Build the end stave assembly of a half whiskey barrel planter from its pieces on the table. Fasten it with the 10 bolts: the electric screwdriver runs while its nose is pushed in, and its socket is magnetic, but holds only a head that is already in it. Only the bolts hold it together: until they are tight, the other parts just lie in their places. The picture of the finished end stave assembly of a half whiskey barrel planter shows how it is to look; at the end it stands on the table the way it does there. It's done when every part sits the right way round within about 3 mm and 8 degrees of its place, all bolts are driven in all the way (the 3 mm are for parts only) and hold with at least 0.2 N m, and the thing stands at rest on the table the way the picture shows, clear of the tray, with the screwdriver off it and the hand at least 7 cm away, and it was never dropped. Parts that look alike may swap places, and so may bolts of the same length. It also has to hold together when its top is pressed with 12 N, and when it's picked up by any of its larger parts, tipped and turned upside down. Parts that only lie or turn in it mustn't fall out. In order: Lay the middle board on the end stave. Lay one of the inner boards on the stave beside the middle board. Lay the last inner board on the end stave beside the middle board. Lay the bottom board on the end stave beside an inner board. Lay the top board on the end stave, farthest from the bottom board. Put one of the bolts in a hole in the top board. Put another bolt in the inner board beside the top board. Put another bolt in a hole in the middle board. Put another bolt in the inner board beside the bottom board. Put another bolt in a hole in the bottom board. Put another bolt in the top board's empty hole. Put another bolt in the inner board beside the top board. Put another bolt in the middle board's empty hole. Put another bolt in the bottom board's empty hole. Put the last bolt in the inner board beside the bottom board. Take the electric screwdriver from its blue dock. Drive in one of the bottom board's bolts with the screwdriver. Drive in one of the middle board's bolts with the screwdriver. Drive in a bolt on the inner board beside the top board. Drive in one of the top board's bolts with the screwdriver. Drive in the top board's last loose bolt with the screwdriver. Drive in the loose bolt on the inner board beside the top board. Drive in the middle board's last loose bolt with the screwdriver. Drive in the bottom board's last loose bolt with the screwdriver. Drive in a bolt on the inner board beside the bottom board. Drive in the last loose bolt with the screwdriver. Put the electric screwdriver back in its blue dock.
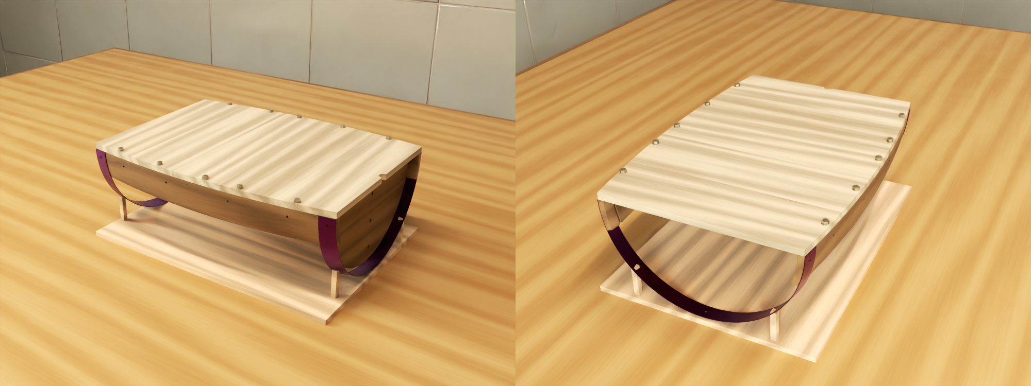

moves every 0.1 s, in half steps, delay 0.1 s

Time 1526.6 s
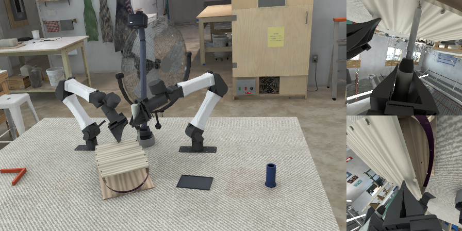C522 R413684629552568448495563577000 L431653615414523456546502411029

hold
L491462496
L492466498494498515500
L495472498495500512500
L497478499496500509500
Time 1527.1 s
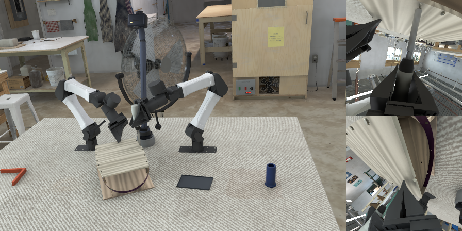C522 R413684629552568448495563577000 L431654614414523455547502412029

L498488501498500505500
L500494500499500503500
L496486497498500505500
L491480496497500506500
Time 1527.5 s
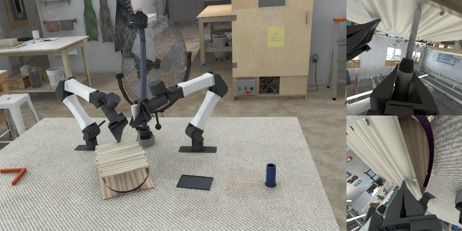C522 R413684629552568448495563577000 L431654614414524455547502412029

L488478495
L488478495498500508500
hold
hold
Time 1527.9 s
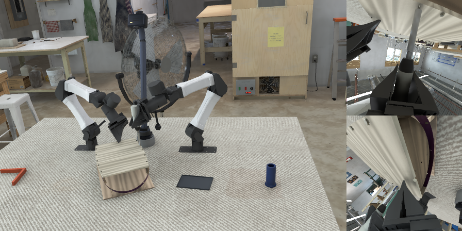C522 R413684629552568448495563577000 L431655614414524455547502412029

hold
hold
hold
hold
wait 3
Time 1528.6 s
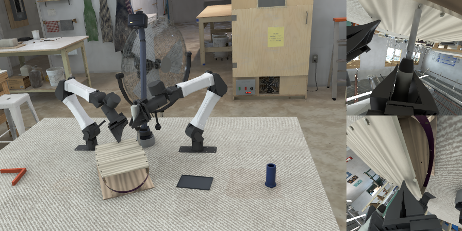C522 R413684629552568448495563577000 L431655614414524455547502412029

hold
hold
hold
hold
hold
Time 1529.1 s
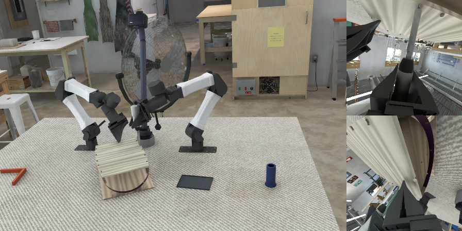C522 R413684629552568448495563577000 L431655614414525455547502412029

hold
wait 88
L496486497497500506500
L507502501499500503500
L514528504503500494500
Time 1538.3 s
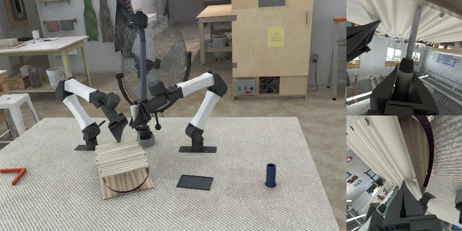C522 R413684629552568448495563577000 L431655614414525455547502412029

L517558507508500482500
L525586509513500473500
L536614512518500461500
L543634516521500455500
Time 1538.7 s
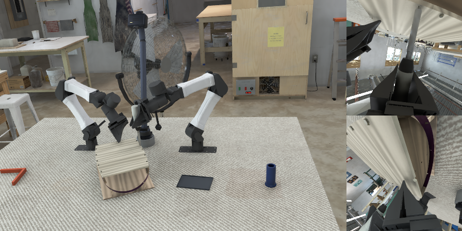C522 R413684629552568448495563577000 L432656614414524456546503411029

L549648519523500449500
L552652520523500446500
L552650520
hold
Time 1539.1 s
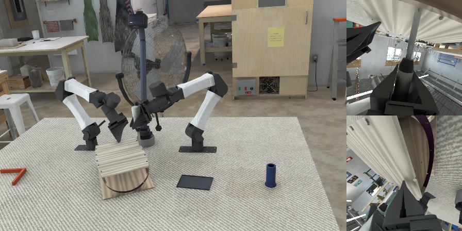C522 R413684629552568448495563577000 L431657615413525457546503411029

L552648520522498447500
hold
hold
hold
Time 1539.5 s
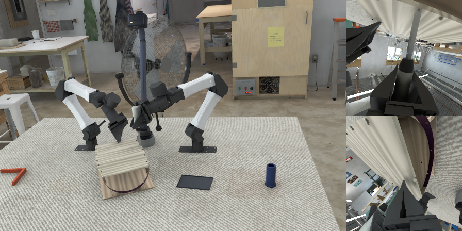C522 R413684629552568448495563577000 L431657615413524457545503411029

hold
hold
hold
hold
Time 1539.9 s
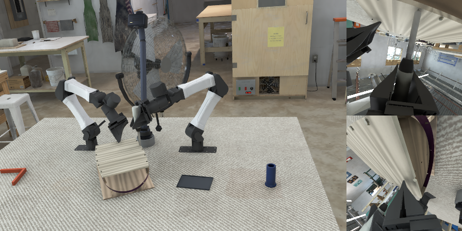C522 R413684629552568448495563577000 L431657615413524456546503411029

hold
hold
hold
hold
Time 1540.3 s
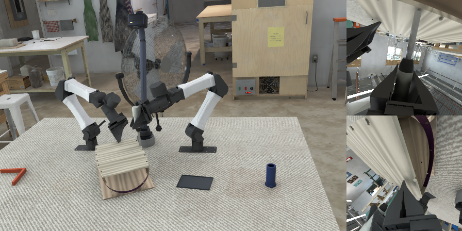C522 R413684629552568448495563577000 L431657615413524456546503411029

hold
hold
hold
hold
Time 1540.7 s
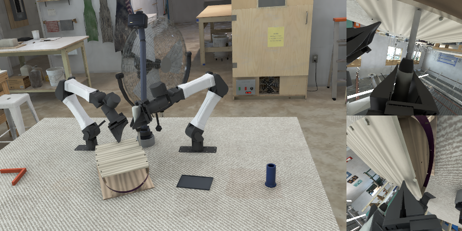C522 R413684629552568448495563577000 L431657615413524456546503411029

hold
hold
hold
hold
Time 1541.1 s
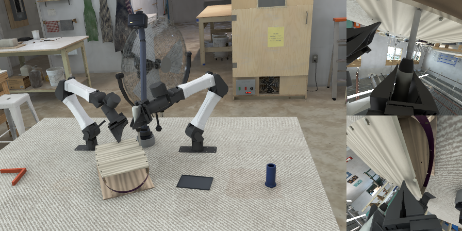C522 R413684629552568448495563577000 L431657615413524456546503411029

hold
hold
hold
hold
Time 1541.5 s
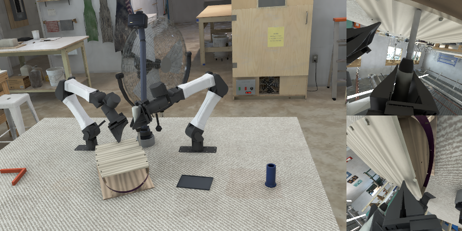C522 R413684629552568448495563577000 L431657615413524456546503411029

hold
hold
hold
hold
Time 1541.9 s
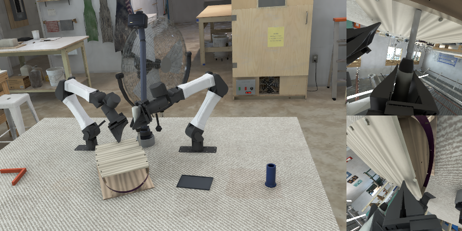C522 R413684629552568448495563577000 L431657615413524456546503411029

hold
hold
hold
hold
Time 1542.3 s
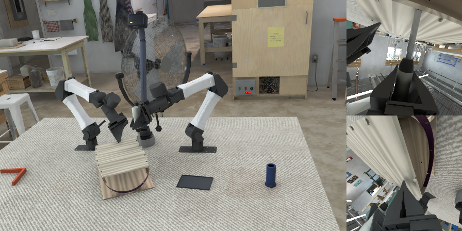C522 R413684629552568448495563577000 L431658615413524456546503411029

hold
hold
hold
hold
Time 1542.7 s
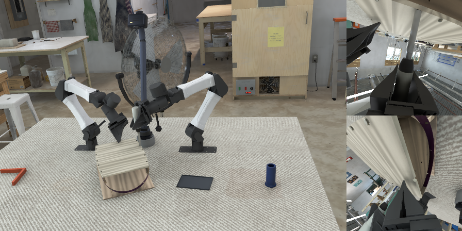C522 R413684629552568448495563577000 L432658615414524456546504411029

hold
hold
hold
hold
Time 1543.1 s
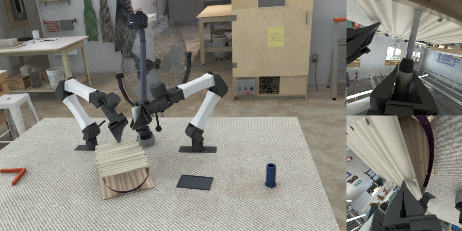C522 R413684629552568448495563577000 L432658615414524456546504411029

hold
hold
hold
hold
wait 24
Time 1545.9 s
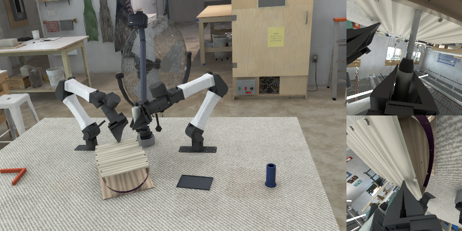C522 R413684629552568448495563577000 L431658615414524456546504411029

hold
hold
hold
hold
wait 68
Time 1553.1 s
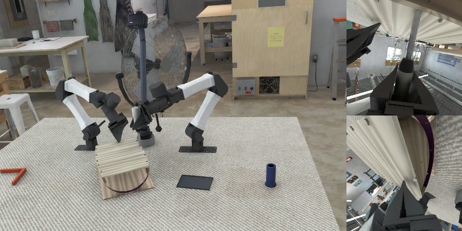C522 R413684629552568448495563577000 L431658615413524456546504411029

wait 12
L548630517521500450500
L530578509511498467500
L510520501502498487500
L498462492492498507500
L489412488484498525500
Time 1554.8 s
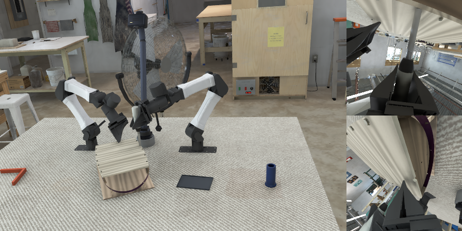C522 R413684629552568448495563577000 L432656614414523455547503412029

L486378491481500536500
L487352489478498544500
L485344492477500546500
L485342492
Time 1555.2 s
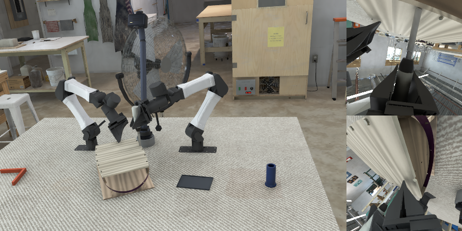C522 R413684629552568448495563577000 L431651614413519455547503412029

L491382496484500534500
L498432496491500516500
L503474501497500504500
L504494500500500496500
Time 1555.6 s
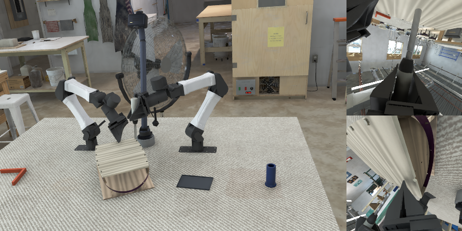C522 R413684629552568448495563577000 L431646614412515455546503411029

L502488499499500498500
hold
hold
hold
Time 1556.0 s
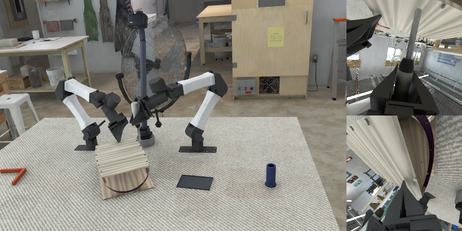C522 R413684629552568448495563577000 L432651614414524455546502411029

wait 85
R460566535522500524500 L492448493
R468542529518500520500 L495448482491496516500
R476510515512502514500 L497446465491490516500
R481472490507510505500 L508446439491480516500
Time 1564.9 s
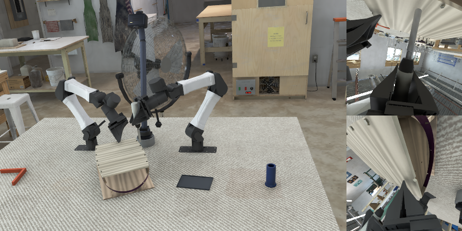C522 R412683629552568448495564577000 L432651613414524454548502412029

R487436459501520490500 L519444413489472517500
R482412421494536476500 L535440388489464517500
R462412400490546473500 L548436374487458518500
R441426391491552475500 L558436368486454517500
